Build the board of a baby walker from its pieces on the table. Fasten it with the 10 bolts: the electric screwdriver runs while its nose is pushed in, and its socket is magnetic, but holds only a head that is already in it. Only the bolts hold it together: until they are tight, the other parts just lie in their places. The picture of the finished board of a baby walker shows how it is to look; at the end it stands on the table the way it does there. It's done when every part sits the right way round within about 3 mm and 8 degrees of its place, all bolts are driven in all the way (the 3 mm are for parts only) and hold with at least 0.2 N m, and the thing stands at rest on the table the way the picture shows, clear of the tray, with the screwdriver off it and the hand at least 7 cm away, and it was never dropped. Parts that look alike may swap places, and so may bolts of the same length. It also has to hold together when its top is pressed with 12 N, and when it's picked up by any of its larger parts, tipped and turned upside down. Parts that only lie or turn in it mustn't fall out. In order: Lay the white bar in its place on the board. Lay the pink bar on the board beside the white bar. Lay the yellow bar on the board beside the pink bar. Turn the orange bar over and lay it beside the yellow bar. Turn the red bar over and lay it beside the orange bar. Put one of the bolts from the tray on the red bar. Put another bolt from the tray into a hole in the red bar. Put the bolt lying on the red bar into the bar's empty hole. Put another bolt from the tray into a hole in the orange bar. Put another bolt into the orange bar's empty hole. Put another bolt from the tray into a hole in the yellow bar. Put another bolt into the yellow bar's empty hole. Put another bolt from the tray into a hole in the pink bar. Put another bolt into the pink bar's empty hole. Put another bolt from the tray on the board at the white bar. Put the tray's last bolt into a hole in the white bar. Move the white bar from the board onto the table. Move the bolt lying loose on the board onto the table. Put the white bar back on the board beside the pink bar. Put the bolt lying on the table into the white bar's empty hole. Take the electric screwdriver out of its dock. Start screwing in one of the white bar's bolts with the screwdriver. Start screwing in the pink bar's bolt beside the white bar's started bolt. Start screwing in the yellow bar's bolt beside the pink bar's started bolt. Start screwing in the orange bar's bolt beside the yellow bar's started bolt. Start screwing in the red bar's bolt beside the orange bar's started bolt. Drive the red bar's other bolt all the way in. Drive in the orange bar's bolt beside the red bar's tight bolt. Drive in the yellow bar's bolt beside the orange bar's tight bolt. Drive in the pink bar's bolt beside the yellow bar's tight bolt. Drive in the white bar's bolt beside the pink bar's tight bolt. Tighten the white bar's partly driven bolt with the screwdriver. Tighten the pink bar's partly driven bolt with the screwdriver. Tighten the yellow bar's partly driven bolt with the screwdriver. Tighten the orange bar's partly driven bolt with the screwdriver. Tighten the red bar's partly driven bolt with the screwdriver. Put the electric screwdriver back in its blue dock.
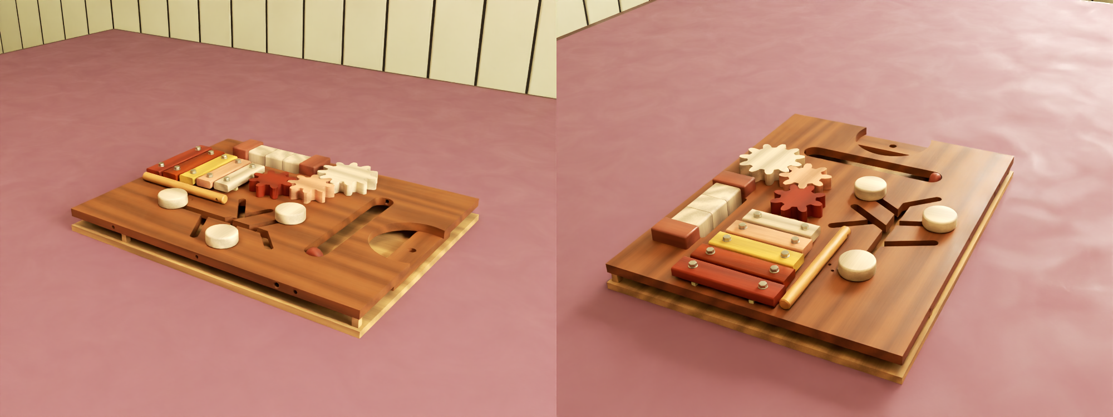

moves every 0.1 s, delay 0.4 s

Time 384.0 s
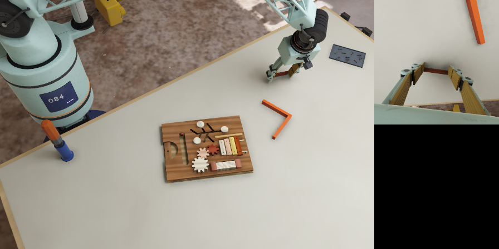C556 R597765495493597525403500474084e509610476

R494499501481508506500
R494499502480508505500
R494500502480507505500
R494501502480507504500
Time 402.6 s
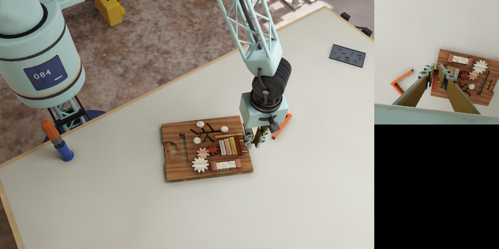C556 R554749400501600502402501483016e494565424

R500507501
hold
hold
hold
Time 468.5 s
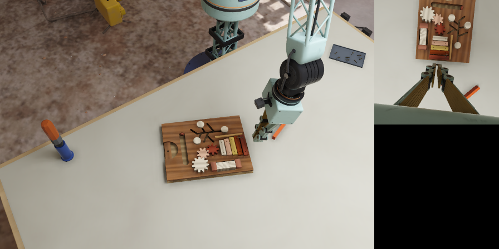C556 R560750408483599499493500600006e569562463

hold
hold
hold
hold
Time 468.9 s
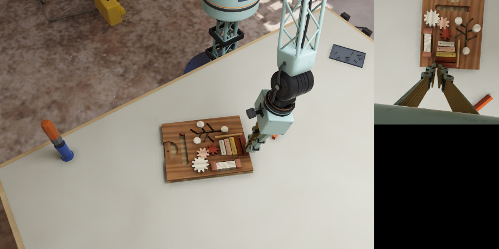C556 R555757402482598497495502600006e566569459

hold
hold
hold
hold
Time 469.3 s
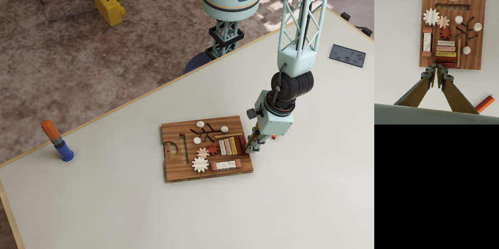C556 R555758403482598496495503600006e567570459

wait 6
R500501501500500501500
hold
hold
R500501500
hold
hold
R500500500
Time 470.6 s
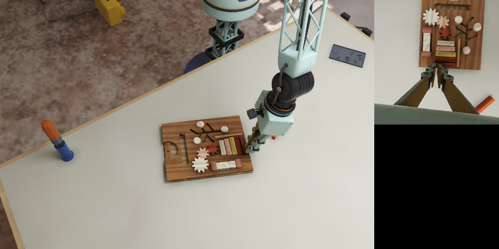C556 R555758403481598496495503600006e567570459

R500501500
hold
R500501500
hold
hold
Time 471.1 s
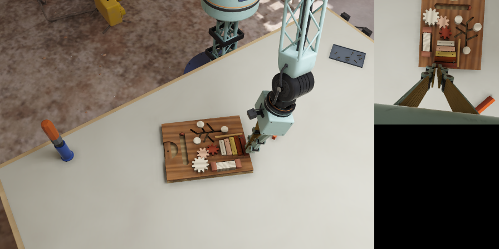C556 R555758403481598496495503600006e567570459

R500501500
hold
hold
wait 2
R500501500
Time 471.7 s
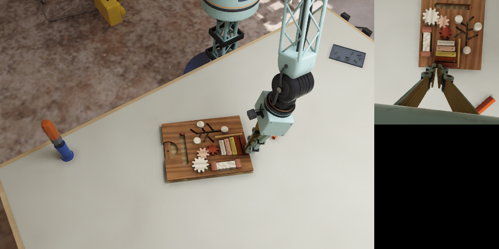C556 R555759403481598497495503600006e567571458

hold
R500501500
hold
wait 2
R500501500
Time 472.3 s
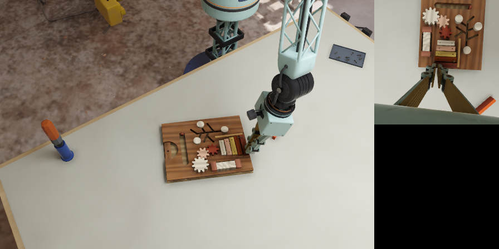C556 R555759403481598497495503600006e567571458

hold
hold
hold
hold
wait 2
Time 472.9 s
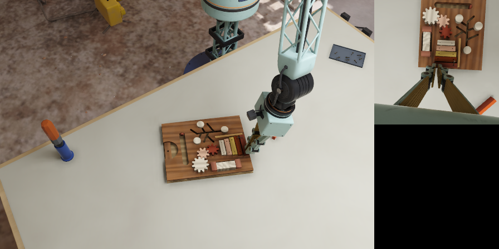C556 R555760403481598497495503600006e567571458

hold
hold
hold
hold
hold
hold
R500500500500500500514
R500500500500500500505
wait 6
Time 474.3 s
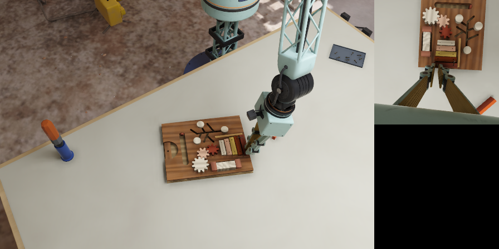C556 R555760403481598497495503600011e567571458

hold
hold
hold
hold
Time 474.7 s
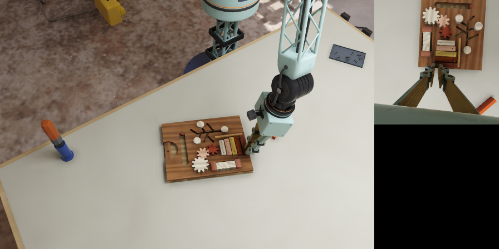C556 R555760403481598497495503600011e567571458

hold
hold
hold
hold
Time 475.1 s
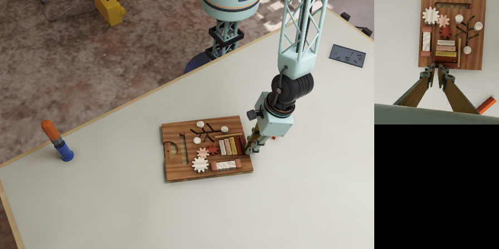C556 R555760403481598497495503600011e567571458

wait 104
R500499500
R500494500500500499500
R500487500500500498500
R499485501500500495500
R497489503501500491539
R495495504501500488500
R495497503501500487500
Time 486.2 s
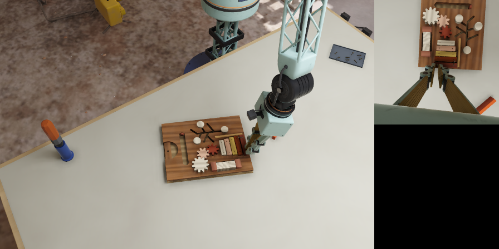C556 R555759403481598496495503600011e567571459

R495497503501500487500
R496497503501500486500
R495497503501500486500
R495498504501500485500
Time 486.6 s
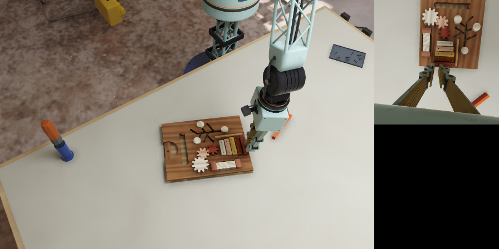C556 R554754404491599497495503600022e560565460

R495498505501500483500
R495498506501501481500
R494498506501501479500
R493499505501500477500
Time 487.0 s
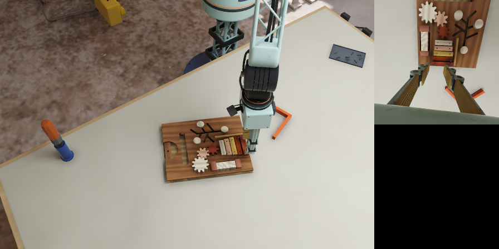C556 R552753405507600497496503600050e549564461

R493499505501500477500
R493500505501500477500
R494501506501500477500
R493501506500500476500
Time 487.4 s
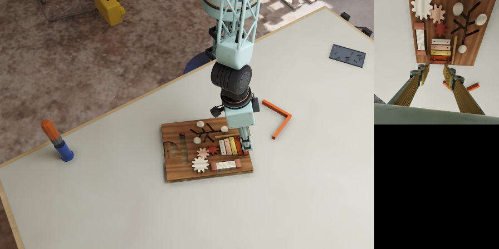C556 R550752408528596499497502600050e534566461

R493501507500500476500
R494501507501500477500
R494502507501501477500
R494502507501501477500
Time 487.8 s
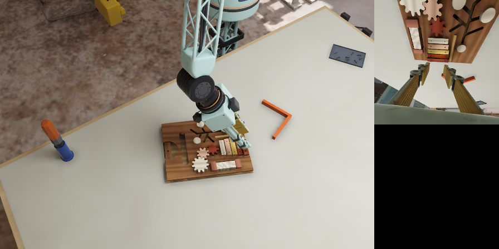C556 R547752410554584500497501600050e515575461

R494503507501500478500
R496503506501500479500
R496506507501501482500
R496509508501501486500
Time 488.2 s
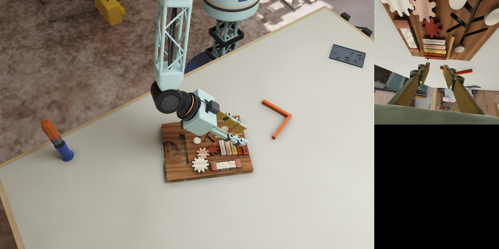C556 R545752413576565502497501600050e499591460

R498511506500501491500
R500512503
R501509501
hold
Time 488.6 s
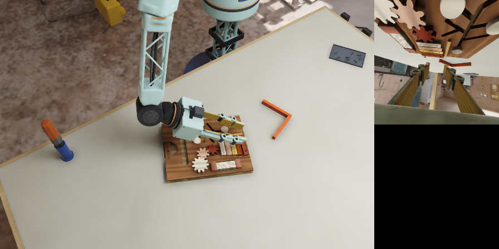C556 R543754416590543503497500600050e488611461

hold
hold
hold
hold
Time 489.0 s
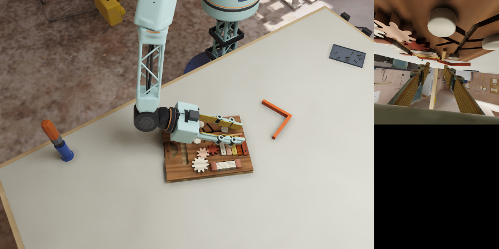C556 R542758417593536502497500600050e485620461

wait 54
R500500500500500500463
hold
hold
hold
hold
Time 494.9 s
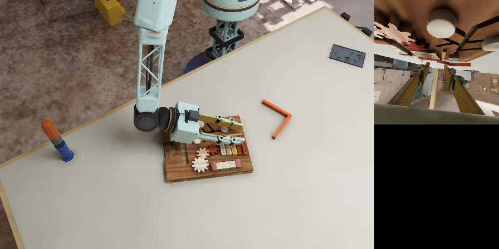C556 R542758417593536502498500600050e485620461

hold
R500501500
R500502500500499500500
R499504499500497500500
